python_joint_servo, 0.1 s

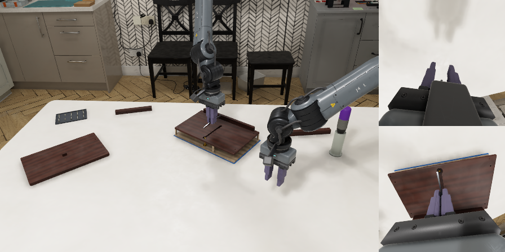R joints 4 49 -67 82 -26 -34 -99, 196 -328 109, 0 0 -100, 13 -99 0, 7. L joints 7 6 -48 60 -19 -58 -111, 308 52 104, 0 0 -100, -9 100 0, 32. Torso joints 772. Base. Camera 1006 466 812, -55 -64 -54, -73 68 -5
right.servo_j([0.066, 0.858, -1.161, 1.430, -0.448, -0.587, -1.728])
right.gripper.move(0.007)
left.servo_j([0.122, 0.113, -0.830, 1.045, -0.331, -1.020, -1.946])
left.gripper.move(0.032)
torso.move(0.772)
base.move(0.000, 0.000, 0.000)

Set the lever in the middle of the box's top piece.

right.servo_j([0.066, 0.857, -1.162, 1.426, -0.445, -0.585, -1.729])
right.gripper.move(0.000)
